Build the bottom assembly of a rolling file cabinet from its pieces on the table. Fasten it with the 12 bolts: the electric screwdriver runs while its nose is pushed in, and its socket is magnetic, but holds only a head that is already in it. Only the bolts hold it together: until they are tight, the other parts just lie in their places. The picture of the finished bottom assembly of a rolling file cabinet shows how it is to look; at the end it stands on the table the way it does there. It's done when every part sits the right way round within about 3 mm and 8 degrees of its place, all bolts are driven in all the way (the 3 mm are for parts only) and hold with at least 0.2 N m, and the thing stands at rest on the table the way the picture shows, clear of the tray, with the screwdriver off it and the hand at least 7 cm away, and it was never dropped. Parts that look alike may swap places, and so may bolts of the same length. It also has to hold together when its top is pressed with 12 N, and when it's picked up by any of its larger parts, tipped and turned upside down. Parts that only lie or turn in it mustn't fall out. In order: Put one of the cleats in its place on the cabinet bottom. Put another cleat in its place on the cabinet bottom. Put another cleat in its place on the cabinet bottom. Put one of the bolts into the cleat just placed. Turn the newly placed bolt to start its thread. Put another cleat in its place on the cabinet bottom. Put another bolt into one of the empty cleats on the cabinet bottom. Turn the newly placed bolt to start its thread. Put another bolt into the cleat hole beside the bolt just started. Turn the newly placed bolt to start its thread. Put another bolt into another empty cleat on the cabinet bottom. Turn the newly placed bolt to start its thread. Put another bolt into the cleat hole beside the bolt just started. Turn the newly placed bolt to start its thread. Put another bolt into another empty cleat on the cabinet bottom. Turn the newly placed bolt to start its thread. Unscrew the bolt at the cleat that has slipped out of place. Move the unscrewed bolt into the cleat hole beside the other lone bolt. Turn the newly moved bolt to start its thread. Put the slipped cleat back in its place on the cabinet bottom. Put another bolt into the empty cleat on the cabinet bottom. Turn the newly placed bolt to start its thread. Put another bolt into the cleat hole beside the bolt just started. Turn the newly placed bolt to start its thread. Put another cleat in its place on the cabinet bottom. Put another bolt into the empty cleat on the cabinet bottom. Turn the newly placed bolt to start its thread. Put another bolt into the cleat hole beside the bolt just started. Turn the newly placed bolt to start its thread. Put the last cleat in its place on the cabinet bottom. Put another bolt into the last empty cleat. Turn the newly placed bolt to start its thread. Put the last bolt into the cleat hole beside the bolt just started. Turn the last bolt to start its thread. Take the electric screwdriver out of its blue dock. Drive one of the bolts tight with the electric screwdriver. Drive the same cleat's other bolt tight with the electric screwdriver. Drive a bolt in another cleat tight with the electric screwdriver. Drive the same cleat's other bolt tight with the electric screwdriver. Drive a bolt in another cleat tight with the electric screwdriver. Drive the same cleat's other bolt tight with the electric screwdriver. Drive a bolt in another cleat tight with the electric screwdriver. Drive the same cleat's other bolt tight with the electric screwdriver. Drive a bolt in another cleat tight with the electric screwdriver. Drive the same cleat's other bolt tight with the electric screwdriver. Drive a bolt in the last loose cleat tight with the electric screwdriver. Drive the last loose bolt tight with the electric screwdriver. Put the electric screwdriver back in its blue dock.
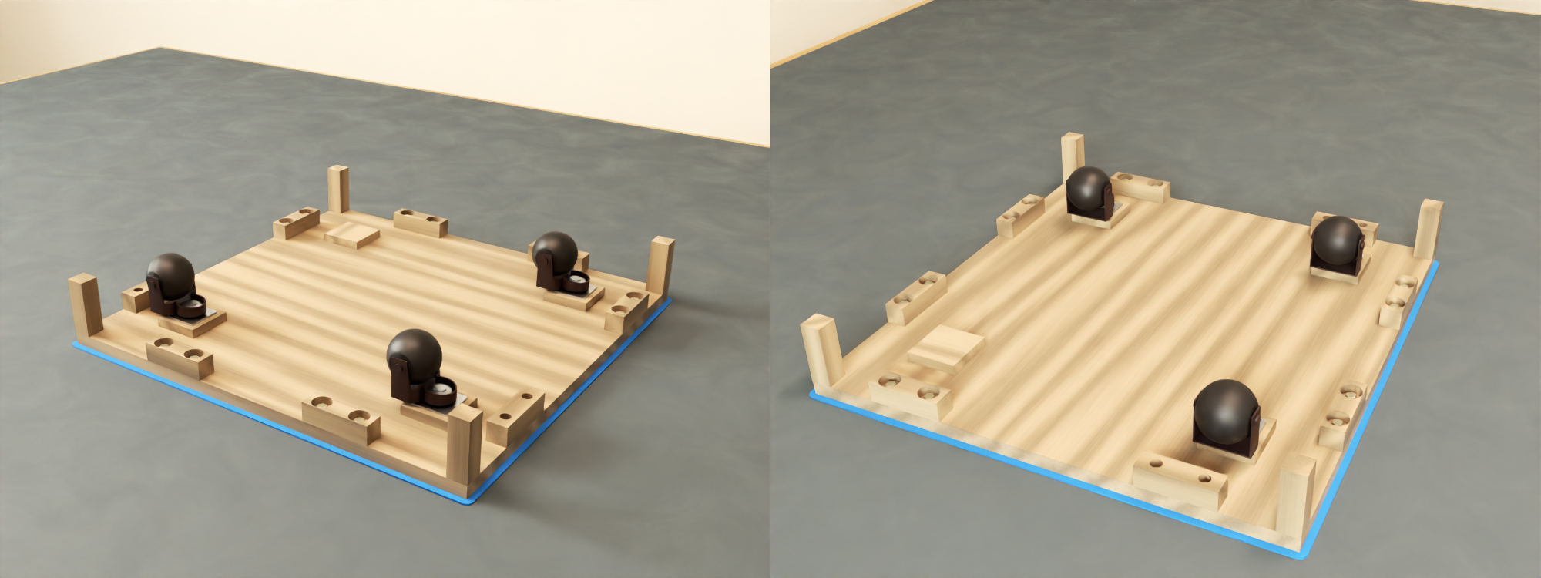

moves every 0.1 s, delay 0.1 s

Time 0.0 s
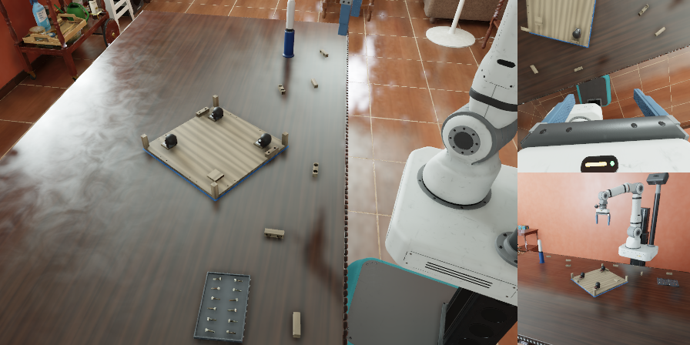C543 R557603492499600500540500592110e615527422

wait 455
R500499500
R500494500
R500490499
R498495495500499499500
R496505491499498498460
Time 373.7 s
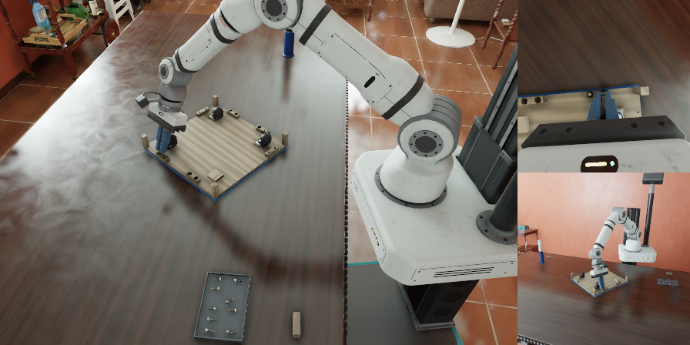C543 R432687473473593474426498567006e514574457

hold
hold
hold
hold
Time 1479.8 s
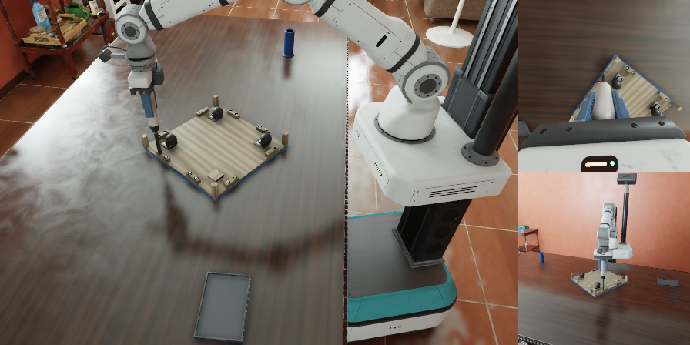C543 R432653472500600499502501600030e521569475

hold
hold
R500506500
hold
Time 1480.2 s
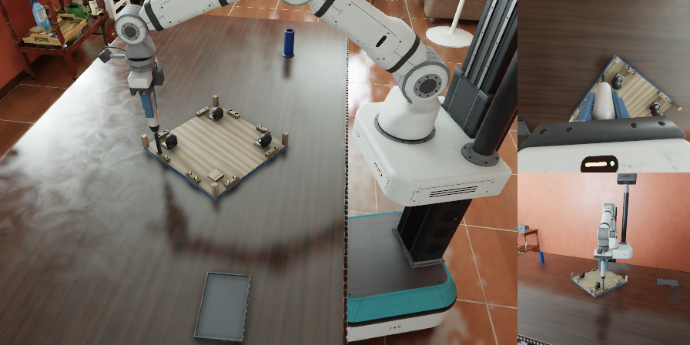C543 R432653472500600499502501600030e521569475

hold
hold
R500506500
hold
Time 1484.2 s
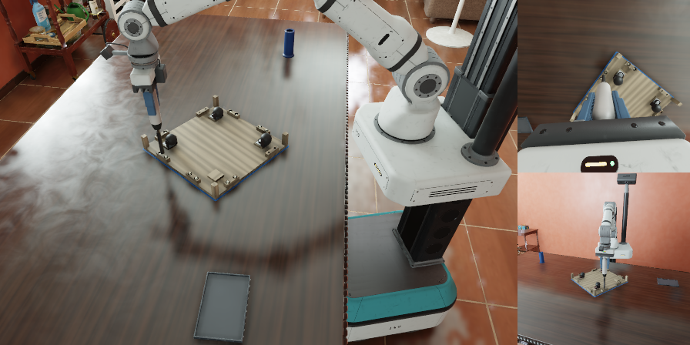C543 R435650469500600499502501600030e524564474

hold
R501499500
hold
hold
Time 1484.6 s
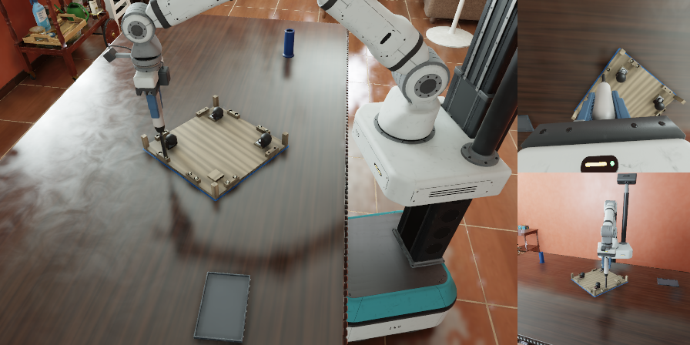C543 R437651468500600499502501600030e525563473

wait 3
R501501500
R501503499
R501504499
R500504500
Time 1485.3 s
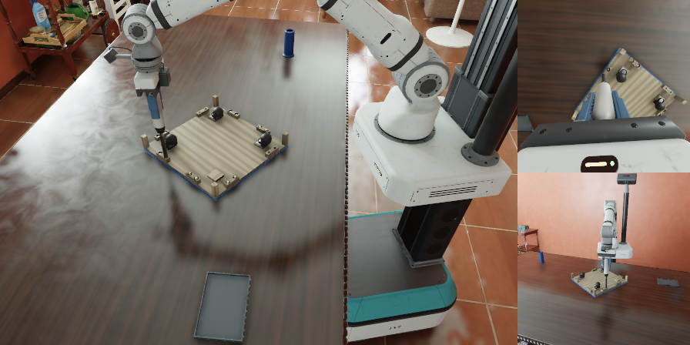C543 R437651467499600499502501600030e525563473

R500504500
hold
R500505500
hold
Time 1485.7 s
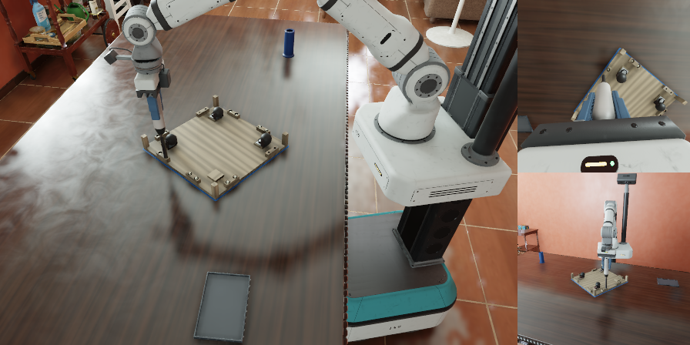C543 R437652467499600499502501600030e525564473

R500505500
hold
R500505500
hold
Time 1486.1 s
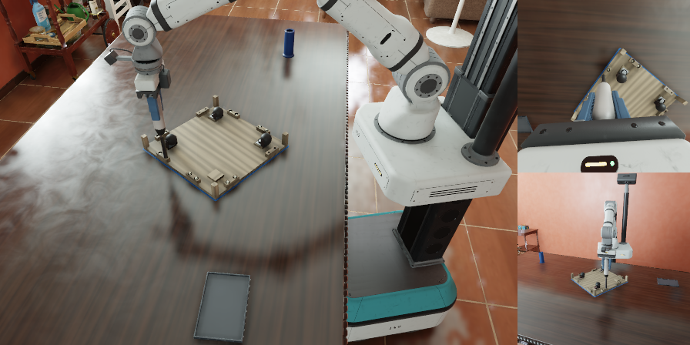C543 R437652467499600499502501600030e524564473

R500505500
hold
R500506500
hold
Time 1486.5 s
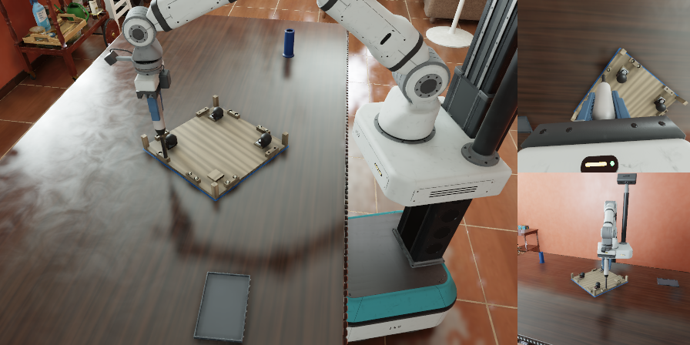C543 R437653467499600499502501600030e524564473

hold
hold
R500506500
hold
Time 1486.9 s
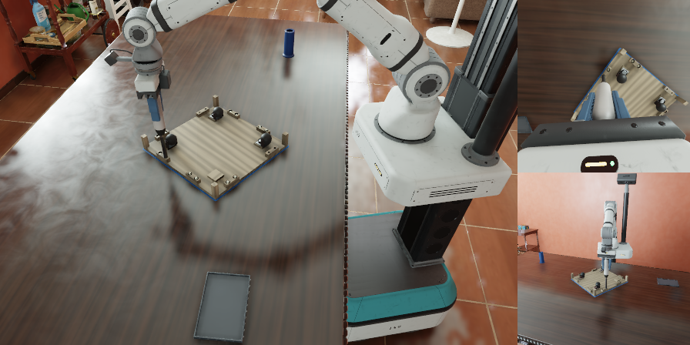C543 R437653467499600499502501600030e524564473

hold
hold
hold
R500506500
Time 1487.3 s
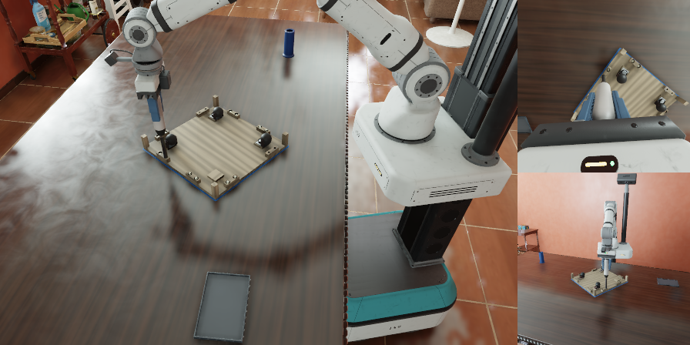C543 R437653467499600499502501600030e524564473

hold
hold
hold
hold
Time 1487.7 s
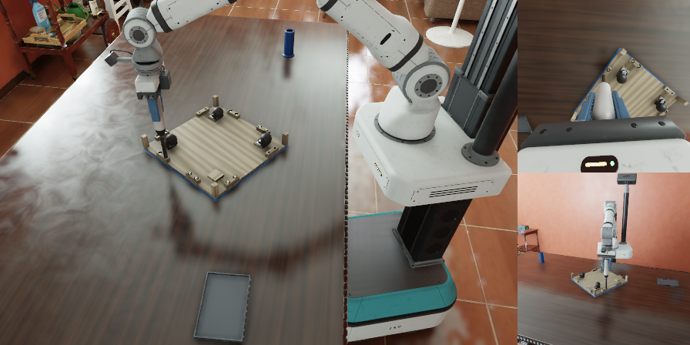C543 R437653467499600499502501600030e524564473

R500506500
hold
hold
hold
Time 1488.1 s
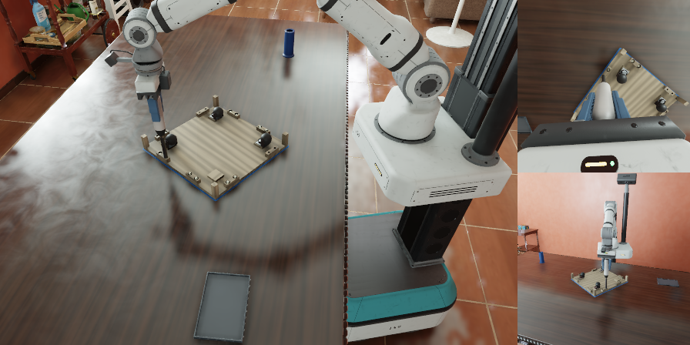C543 R437653467499600499502501600030e524564473

R500506500
hold
hold
R500506500
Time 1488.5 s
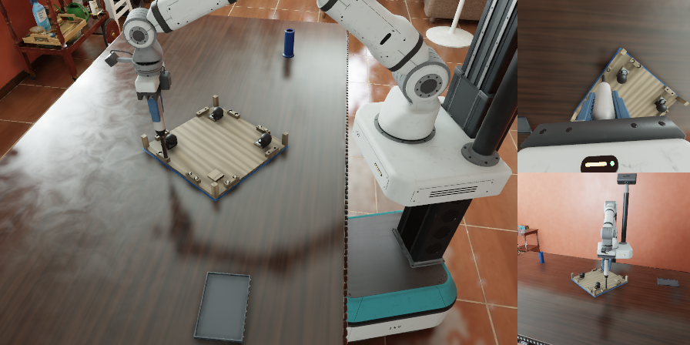C543 R437653467499600499502501600030e524564473

hold
hold
R500506500
hold
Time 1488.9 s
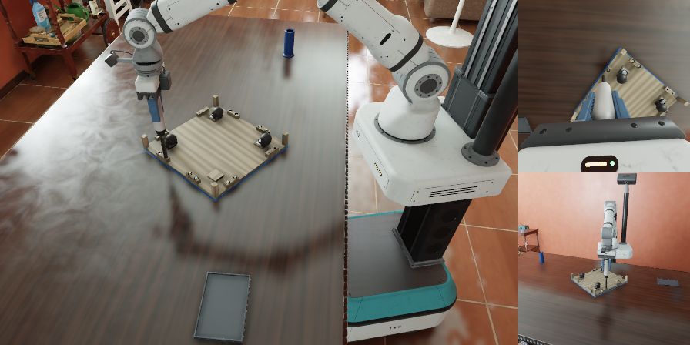C543 R437653467499600499502501600030e524564473

hold
R500506500
hold
R500506500
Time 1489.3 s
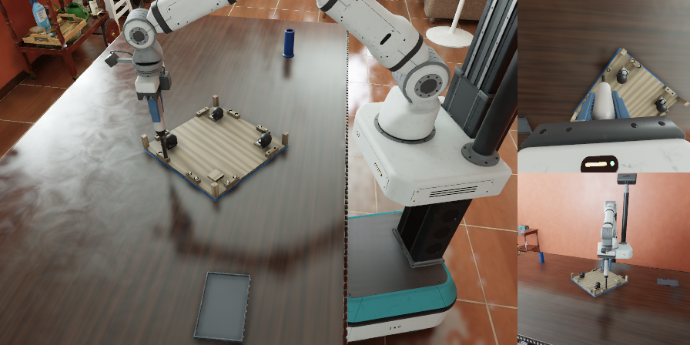C543 R437654467499600499502501600030e524564473

hold
R500506500
hold
R500506500
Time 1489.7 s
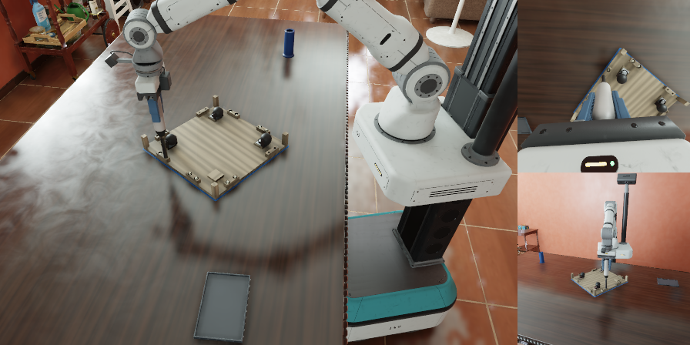C543 R437654467499600499502501600030e524564473

hold
R500506500
hold
R500506500
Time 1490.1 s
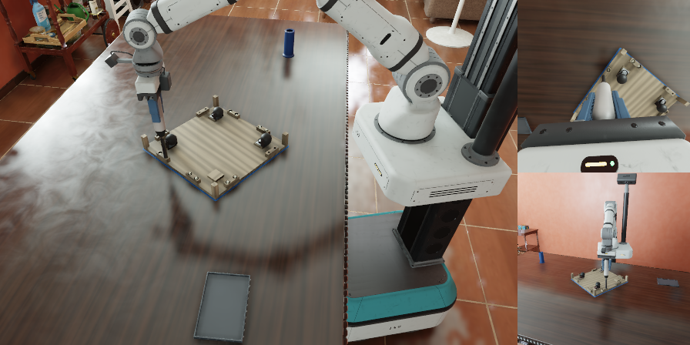C543 R437654467499600499502501600030e524564473

hold
R500506500
hold
hold
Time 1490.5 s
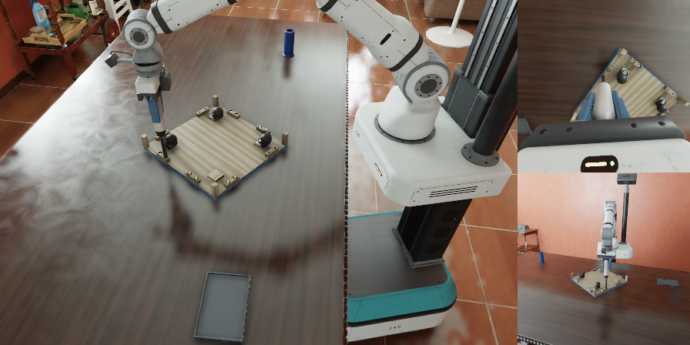C543 R437654467499600499501501600030e524564473

R500507500
hold
R500506500
hold
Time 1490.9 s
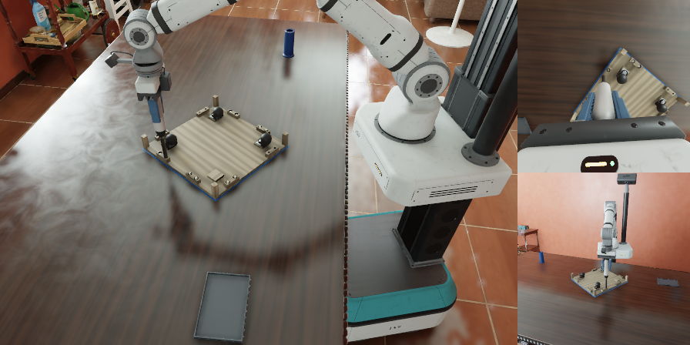C543 R437654467499600499502501600030e524564473

hold
hold
hold
hold
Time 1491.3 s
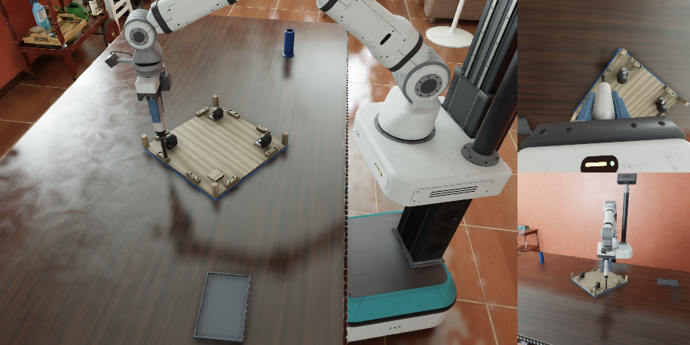C543 R437654467499600499502501600030e524564473

hold
hold
hold
hold
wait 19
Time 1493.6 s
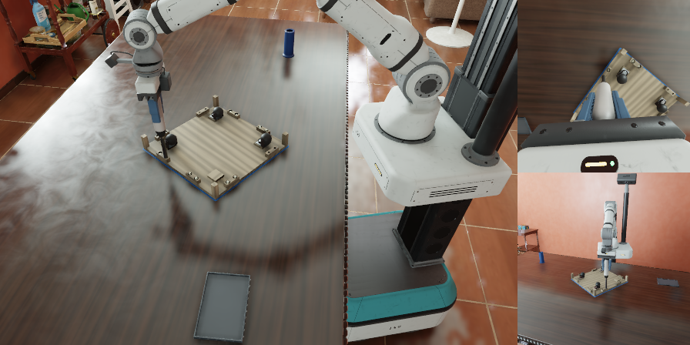C543 R437654467499600499502501600030e524564473

hold
hold
hold
hold
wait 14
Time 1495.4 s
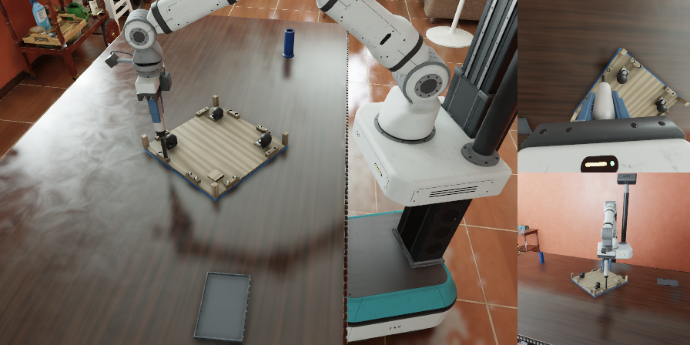C543 R437654467499600499502501600030e524564473

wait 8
R500501500
R500495500
R500489500
R501484499
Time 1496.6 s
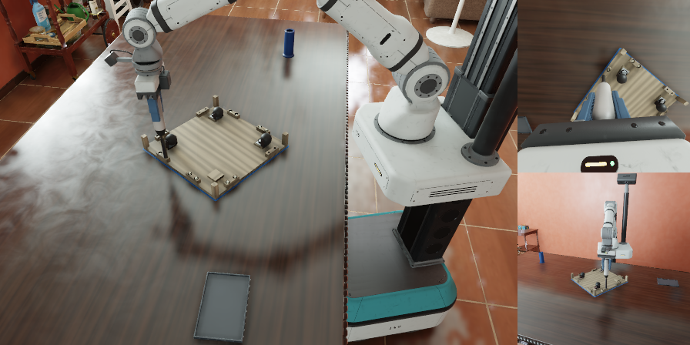C543 R437653467500600499502501600030e525564473

R508482494500497500500
R515489487500492500500
R522494479500488500500
R527496475500486500500
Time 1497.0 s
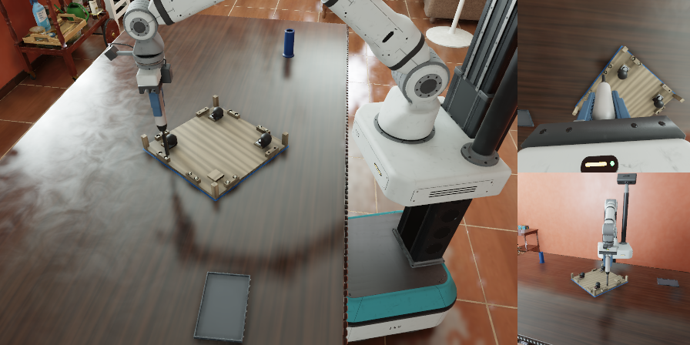C543 R441648464500600499494501600030e530558471

R528498476500486500500
R525500478500487500500
R520502482500490500500
R517502486500492500500
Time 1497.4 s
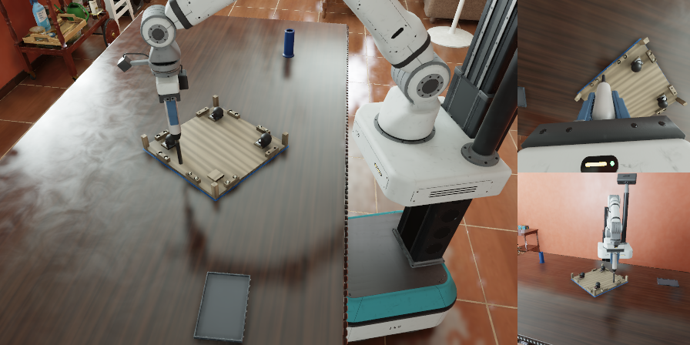C543 R452647454499600499475500597030e537552467

R511503492500494500500
R506505496
R502504499
hold
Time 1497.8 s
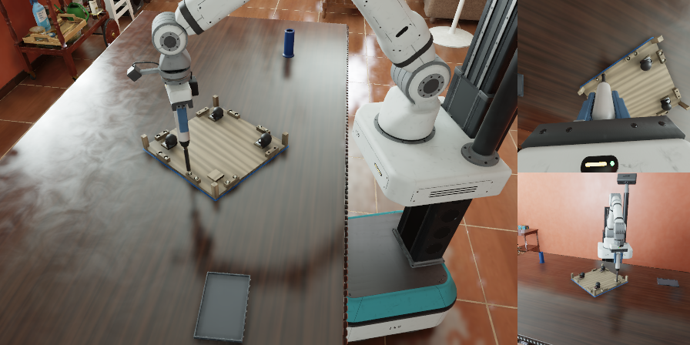C543 R456650450499600499468500595030e538550466

hold
hold
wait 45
R501501500
R501503500
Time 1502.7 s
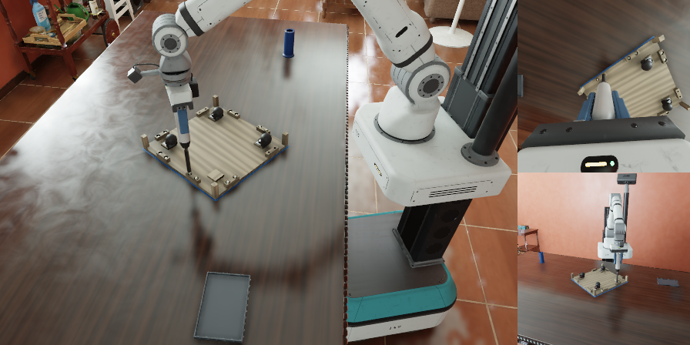C543 R456650451499600499468500595030e538550466

R500503500
R500503500
R501503500
R501505500
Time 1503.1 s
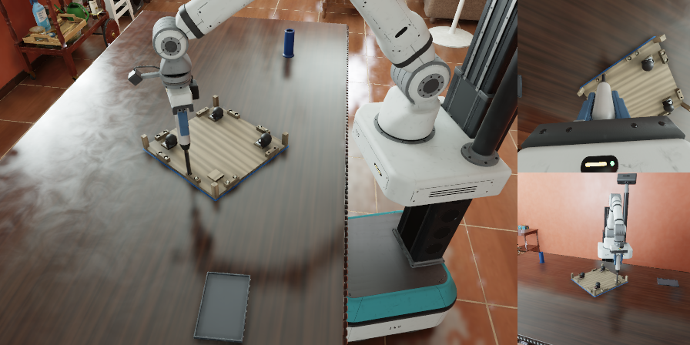C543 R456651450499600499468500595030e538551466

hold
R500504500
hold
R501504500
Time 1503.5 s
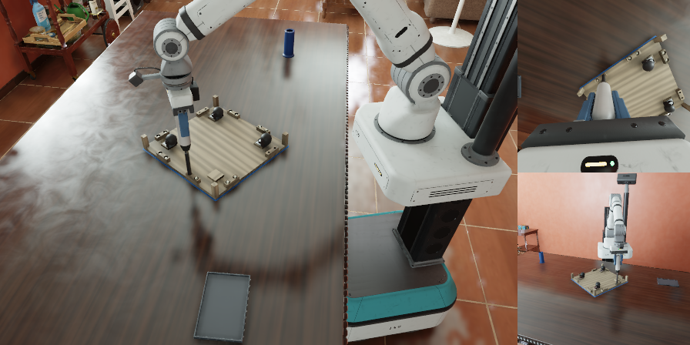C543 R456652450499600499468500595030e538551466

R501504500
R500504500
R500504500
hold
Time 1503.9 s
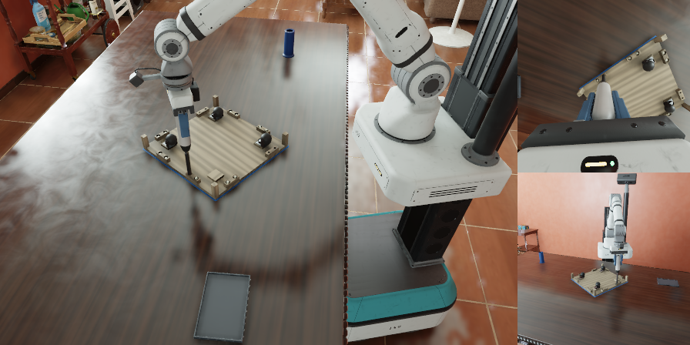C543 R456652450499600499468500595030e538551465

hold
hold
R500504500
hold
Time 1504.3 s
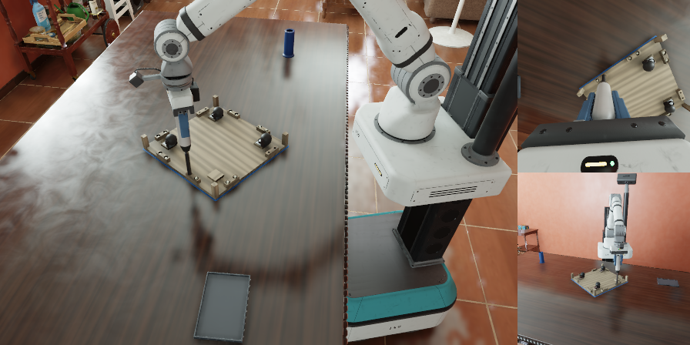C543 R456652450499600499468500595030e538551465

hold
hold
hold
hold
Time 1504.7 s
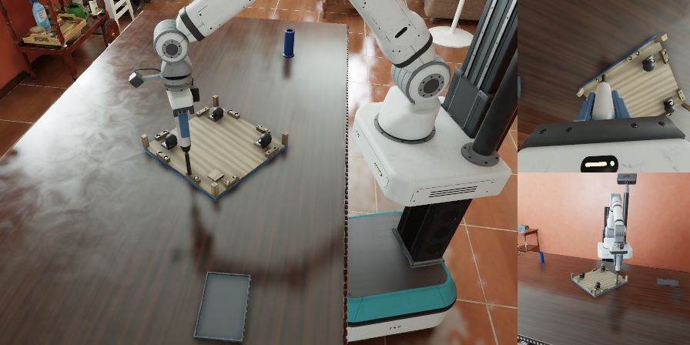C543 R456653450499600499468500595030e537551465

hold
R501504500
R501505500
hold
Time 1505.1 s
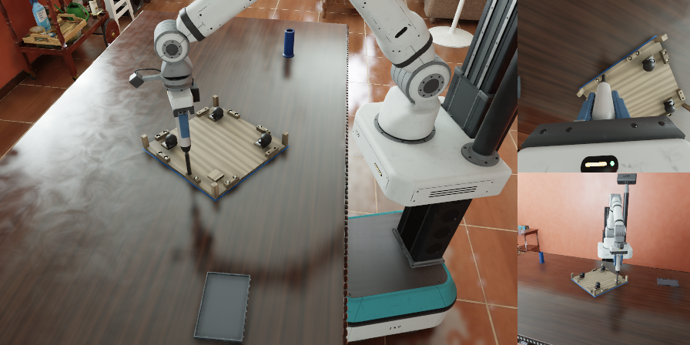C543 R456653450499600499468500595030e538551465

R500504500
hold
R500504500
R500505500
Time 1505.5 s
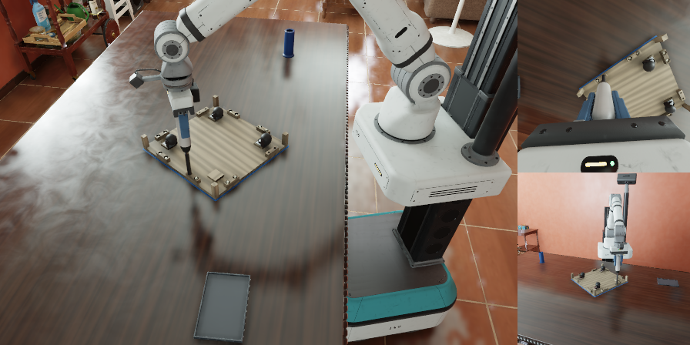C543 R456653450499600499468500595030e537551465

hold
hold
hold
hold
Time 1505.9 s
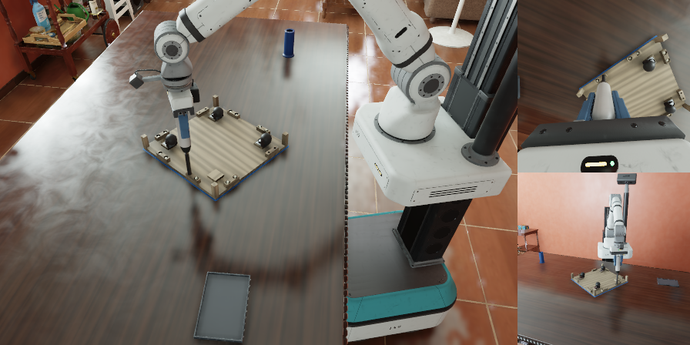C543 R456653450499600499468500595030e537551465

R500505500
hold
hold
hold
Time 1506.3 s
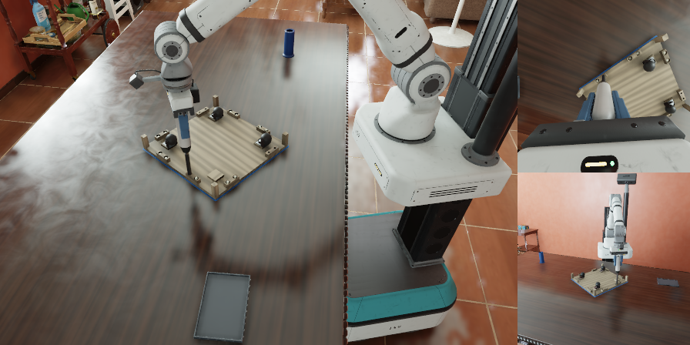C543 R456653450499600499468500595030e537552465

hold
hold
hold
R501505500
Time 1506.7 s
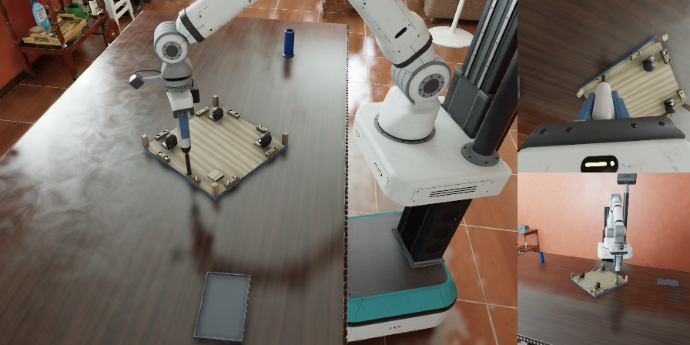C543 R456653450499600499468500595030e537552465

hold
hold
hold
hold
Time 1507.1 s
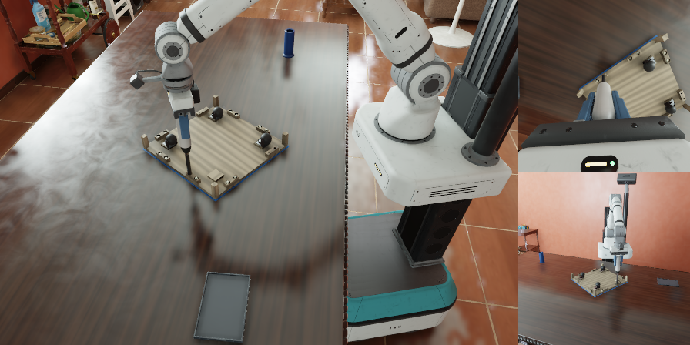C543 R456654450499600499468500595030e537551465

hold
R500505500
hold
hold
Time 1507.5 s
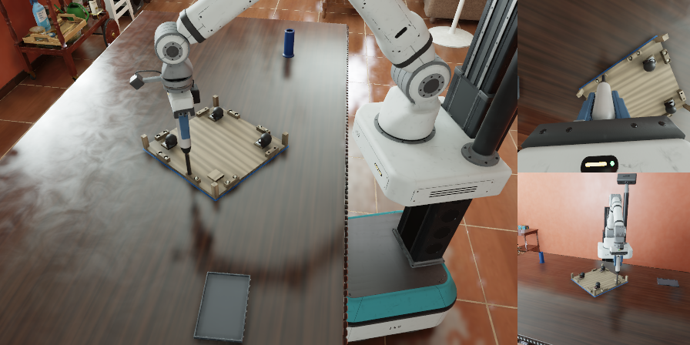C543 R456654450499600499468500595030e537552465

hold
hold
hold
R500505500
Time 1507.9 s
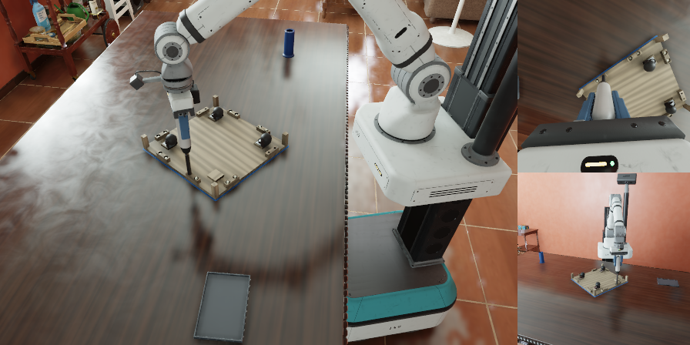C543 R456654450499600499468500595030e537552465

hold
hold
hold
hold
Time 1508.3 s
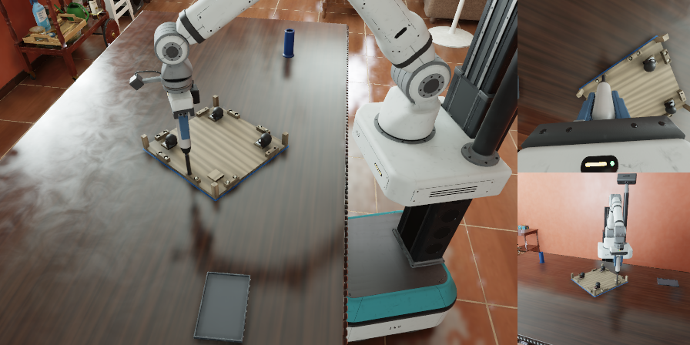C543 R456654450499600499468500595030e537552465

hold
hold
hold
R501505500
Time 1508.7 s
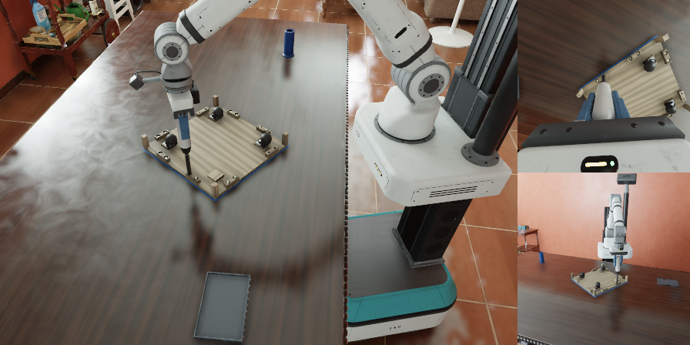C543 R456654450499600499468500595030e537552465

hold
hold
R500505500
hold
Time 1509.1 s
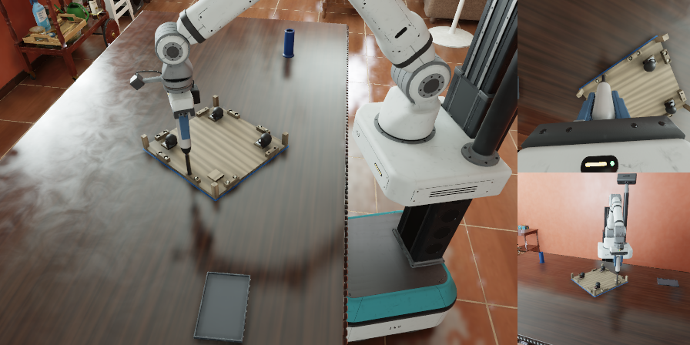C543 R456654450499600499468500595030e537552465

hold
hold
hold
R500501500
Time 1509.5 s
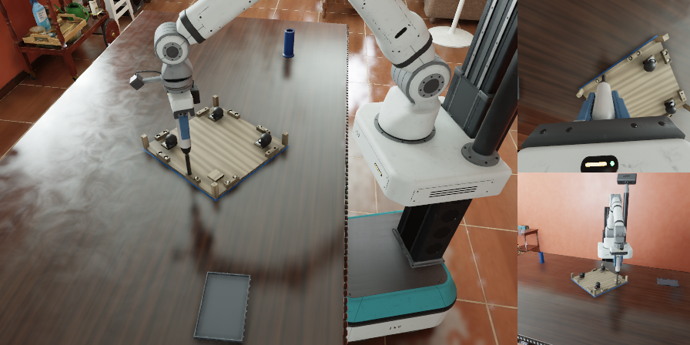C543 R456654450499600499468500595030e537552465

R500496500
R502491499
R504489498
R508488494
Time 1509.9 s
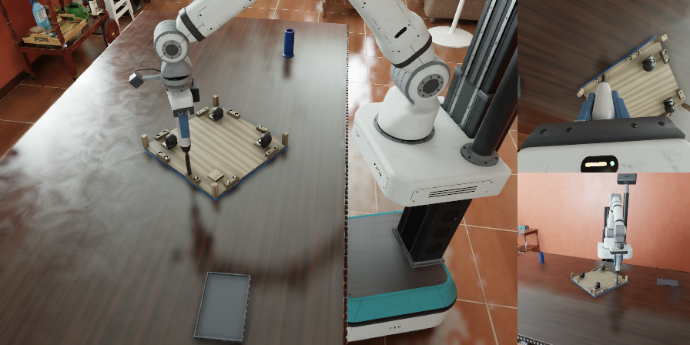C543 R457651450499600500468500595030e539550465

R512494490
R510498490
R508500493
R504500497
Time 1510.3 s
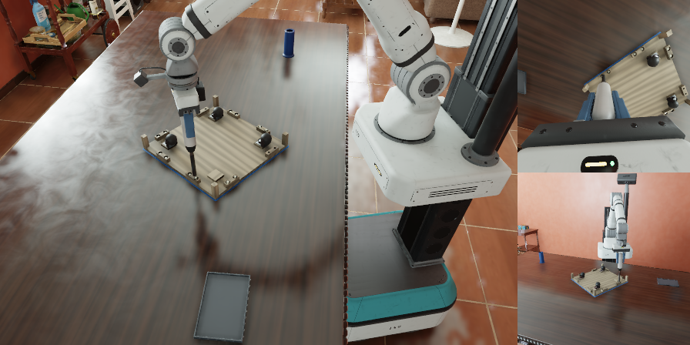C543 R460650447499600500468500595030e541549464

hold
hold
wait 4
R500501500
R501503500
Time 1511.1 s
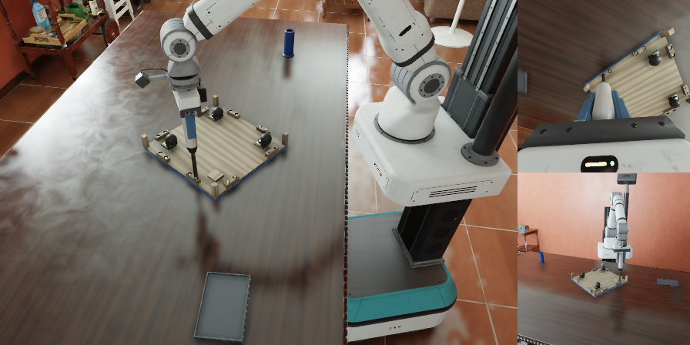C543 R461650446499600499468500595030e541548464

R501503500
R500503500
R500504500
R500504500
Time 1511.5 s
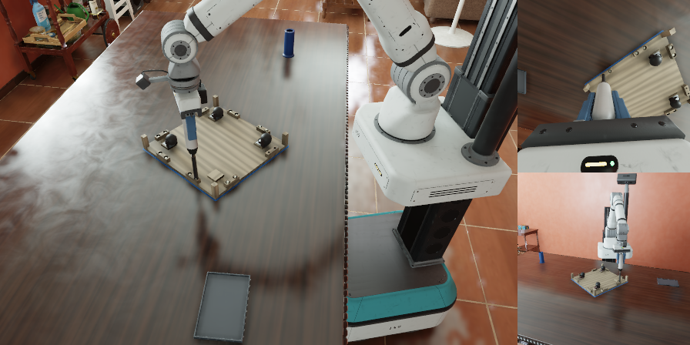C543 R461651446499600499468500595030e541549464

R500504500
hold
R500505501
hold
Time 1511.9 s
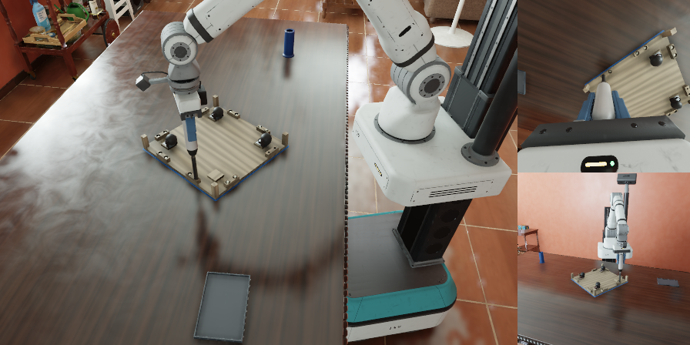C543 R461652446499600499468500595030e541549464

hold
R501504500
hold
R500504500
